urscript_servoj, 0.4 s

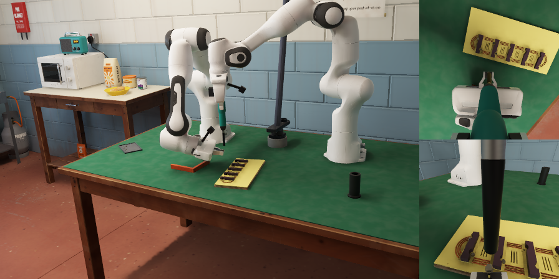R joints 12 30 1 137 74 78 13, 388 -99 76, -42 87 -26, 90 43 1, 2. L joints 23 3 32 121 -2 56 -7, 382 -83 294, 0 0 -100, 88 47 0, 34. Camera 1935 900 729, -79 -54 -30, -54 84 -7
servoj([0.2162, 0.5214, 0.0177, 2.3883, 1.2976, 1.3589, 0.2267]) # right
rq_move(249) # right
servoj([0.3954, 0.0487, 0.5535, 2.1201, -0.0301, 0.9819, -0.1171]) # left
rq_move(146) # left

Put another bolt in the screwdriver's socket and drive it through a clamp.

rq_move(254) # right
servoj([0.4020, 0.0804, 0.5556, 2.1153, -0.0504, 0.9596, -0.1084]) # left
rq_move(252) # left
